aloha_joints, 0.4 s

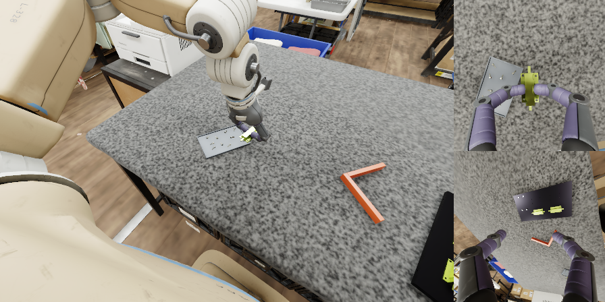R joints 169 44 -130 103 -85 36 -12, 393 -370 311, 34 1 -94, -82 50 -29, 80, tips 0 -49 146, 0 48 146. L joints 119 28 -108 115 -71 -1 -104, 439 182 84, 32 -6 -94, -20 -98 0, 9, tips 0 14 130, 0 -12 130. Torso joints 356. Base. Head 33 51. Camera 102 40 459, 53 34 -78, 54 -84 0
[2.084, 0.481, -1.884, 2.013, -1.234, -0.023, -1.820, 0.07, 0.000, 0.014, 0.130, 0.000, -0.012, 0.130, 2.952, 0.768, -2.263, 1.803, -1.480, 0.631, -0.216, 0.64, 0.000, -0.049, 0.146, 0.000, 0.048, 0.146, 0.356, 0.000, 0.000, 0.000, 0.569, 0.891]

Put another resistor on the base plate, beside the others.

[2.091, 0.141, -1.850, 1.769, -1.225, 0.055, -1.731, 0.00, 0.000, 0.010, 0.128, 0.000, -0.006, 0.128, 2.956, 0.765, -2.263, 1.797, -1.484, 0.635, -0.222, 0.64, 0.000, -0.049, 0.146, 0.000, 0.049, 0.146, 0.355, 0.000, 0.000, 0.000, 0.567, 0.891]
